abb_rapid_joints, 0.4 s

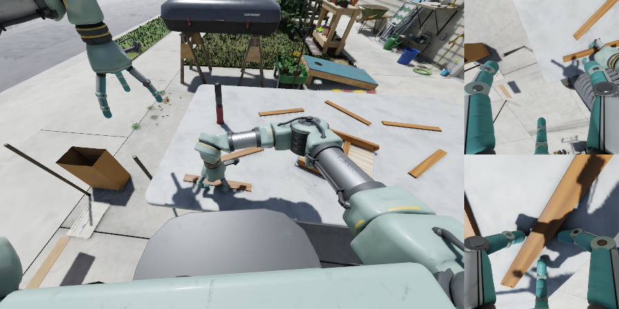R joints 76 6 -99 95 -135 97 74, 426 47 774, 0 0 -100, -98 21 0, 59, tips 0 -38 140, 32 19 140, -32 19 140. L joints 120 38 -109 77 -107 118 -94, 553 283 1097, 0 0 -100, 0 -100 0, 142, tips 0 82 147, 71 -41 147, -71 -41 147. Torso joints 330. Base. Head -3 51. Camera 103 -2 1359, 63 -4 -77, -5 -100 0
T_ROB_R: MoveAbsJ [76.3,6.3,-98.9,94.9,-134.6,97.0,73.7], vmax, fine, tool0;
T_ROB_R: g_MoveTo 59.2;
T_ROB_R: Set_thumb [0.0,-37.8,139.9];
T_ROB_R: Set_index [32.3,19.0,139.9];
T_ROB_R: Set_middle [-32.3,18.9,139.9];
T_ROB_L: MoveAbsJ [119.9,38.4,-108.7,77.2,-107.4,117.8,-93.6], vmax, fine, tool0;
T_ROB_L: g_MoveTo 142.1;
T_ROB_L: Set_thumb [0.0,82.0,146.6];
T_ROB_L: Set_index [71.1,-41.0,146.5];
T_ROB_L: Set_middle [-71.1,-41.0,146.5];
Set_torso [330.0];
Set_base [0.0,0.0,0.0];
Set_head [-3.1,50.5];

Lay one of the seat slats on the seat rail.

T_ROB_R: MoveAbsJ [75.7,6.2,-99.2,94.4,-135.0,96.5,73.7], vmax, fine, tool0;
T_ROB_R: g_MoveTo 59.6;
T_ROB_R: Set_thumb [0.0,-37.8,140.0];
T_ROB_R: Set_index [32.5,19.2,140.0];
T_ROB_R: Set_middle [-32.6,19.1,140.0];
Set_base [0.0,-0.2,0.0];
